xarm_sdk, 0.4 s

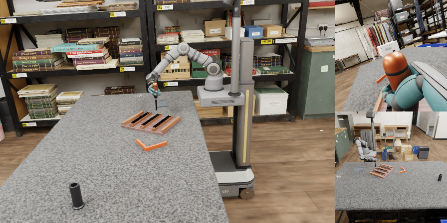R 459 267 181, -66 64 -39, 67 74 9, 0, tips 12 28 101, 17 35 103, 4 36 101. Base. Camera 358 2042 743, 3 -93 -36, -100 -1 -6
arm.set_servo_cartesian([458.7, 267.1, 180.5, 167.1, -66.2, 149.8])
arm.set_gripper_position(0)
arm.move_thumb(12.0, 28.0, 100.9)
arm.move_index(17.3, 34.9, 102.7)
arm.move_middle(4.0, 36.2, 100.9)
base.move(0.0, 0.0, 0.0)

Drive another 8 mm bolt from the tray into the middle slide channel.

arm.set_servo_cartesian([458.8, 267.2, 181.3, 167.3, -66.0, 149.6])
arm.move_thumb(14.4, 38.0, 98.6)
arm.move_index(15.3, 21.9, 94.7)
arm.move_middle(4.0, 36.0, 100.8)
